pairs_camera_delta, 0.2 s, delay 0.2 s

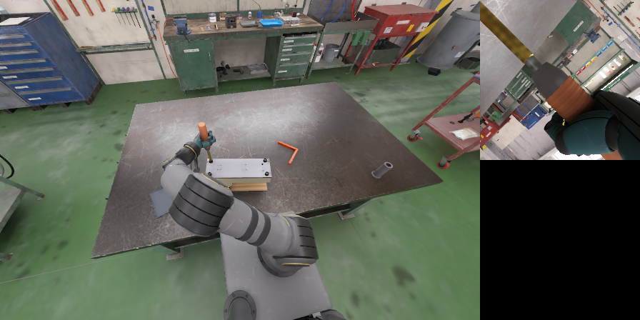R -94 -101 670, 91 -29 30, -41 -71 57, 0, tips 29 55 85, 16 30 59, 5 30 58. Base. Camera 1543, 0 -59 -80

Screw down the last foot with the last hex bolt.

position x=+1 y=-2 z=-4 rotation rx=+0.2 ry=+0.3 rz=-0.2 thumb thumb_x=-2 thumb_y=+6 thumb_z=-4 index index_x=+2 index_y=+8 index_z=-13 middle middle_x=+0 middle_y=+10 middle_z=-12 | base forward=+0 left=+0 turn_left=+0.0
